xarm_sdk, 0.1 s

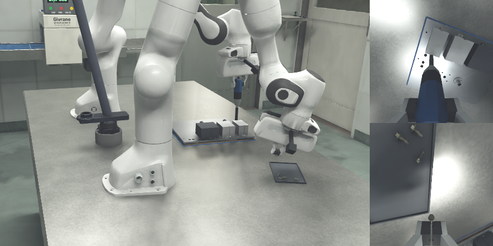R 477 -397 61, -23 23 -95, -89 34 30, 2. L 510 -47 206, 0 -7 -100, -97 -26 2, 30. Camera -304 -1487 591, 36 88 -32, 93 -37 3
right.set_servo_cartesian([476.7, -397.3, 60.6, 162.3, 7.1, -112.9])
right.set_gripper_position(20)
left.set_servo_cartesian([509.9, -46.5, 205.9, 178.8, -4.1, -74.9])
left.set_gripper_position(322)

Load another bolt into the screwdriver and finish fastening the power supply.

right.set_servo_cartesian([473.2, -372.7, 66.1, 154.4, 2.8, -129.1])
right.set_gripper_position(0)
left.set_servo_cartesian([508.9, -46.4, 200.9, 179.1, -4.4, -74.9])
left.set_gripper_position(0)
